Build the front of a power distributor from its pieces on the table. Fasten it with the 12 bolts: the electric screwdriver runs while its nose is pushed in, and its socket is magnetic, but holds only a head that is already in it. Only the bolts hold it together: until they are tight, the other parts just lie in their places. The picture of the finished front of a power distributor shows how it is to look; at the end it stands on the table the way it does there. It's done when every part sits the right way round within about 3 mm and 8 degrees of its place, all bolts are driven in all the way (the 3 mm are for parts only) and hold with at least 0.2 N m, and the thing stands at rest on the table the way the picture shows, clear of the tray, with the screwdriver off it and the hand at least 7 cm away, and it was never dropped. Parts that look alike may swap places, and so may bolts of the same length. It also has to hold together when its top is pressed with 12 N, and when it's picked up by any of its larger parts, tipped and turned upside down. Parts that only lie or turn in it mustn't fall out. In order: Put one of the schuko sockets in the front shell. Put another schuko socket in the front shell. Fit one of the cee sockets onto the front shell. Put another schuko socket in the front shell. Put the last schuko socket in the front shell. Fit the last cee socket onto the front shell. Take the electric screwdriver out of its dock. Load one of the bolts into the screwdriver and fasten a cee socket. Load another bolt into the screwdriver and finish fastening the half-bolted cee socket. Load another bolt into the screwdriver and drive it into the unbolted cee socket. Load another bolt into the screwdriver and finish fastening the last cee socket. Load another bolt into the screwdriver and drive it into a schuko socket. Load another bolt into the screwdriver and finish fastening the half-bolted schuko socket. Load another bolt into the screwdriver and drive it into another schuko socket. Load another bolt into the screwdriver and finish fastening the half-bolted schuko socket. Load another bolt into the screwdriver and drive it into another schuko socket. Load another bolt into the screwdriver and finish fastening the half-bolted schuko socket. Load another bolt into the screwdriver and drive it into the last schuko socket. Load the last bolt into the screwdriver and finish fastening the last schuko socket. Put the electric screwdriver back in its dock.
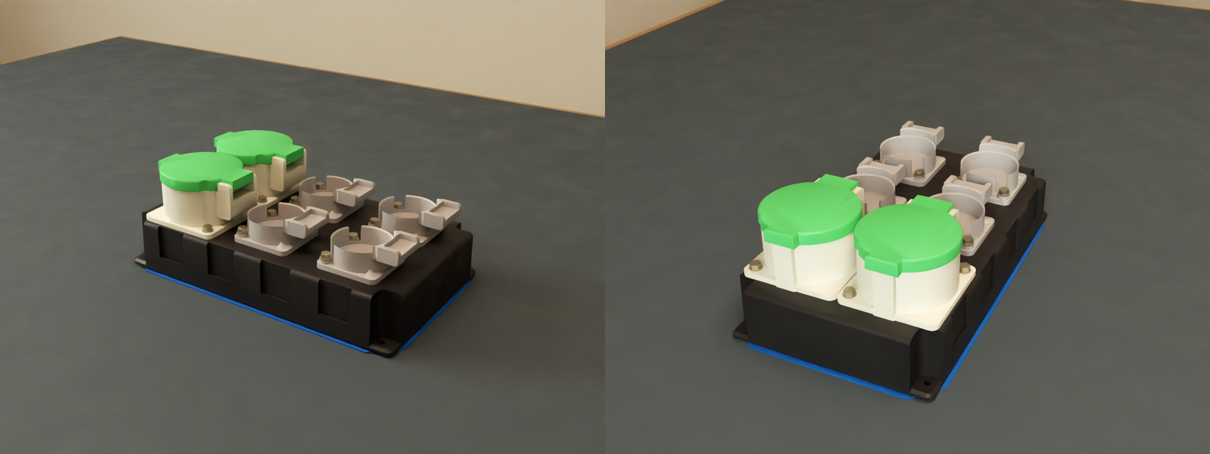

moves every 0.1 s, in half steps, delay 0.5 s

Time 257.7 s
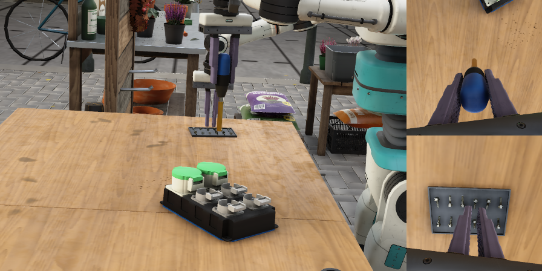C516 R515649783500600504400501496011e584558799 L517592681501600499405501470036e543533611

hold
R500502500
R500500500500500500489
hold
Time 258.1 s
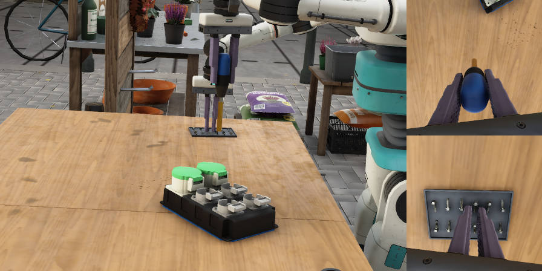C516 R515653782501600504400501498011e583560797 L517592681501600499405501470036e543533611

R500500500
hold
hold
hold
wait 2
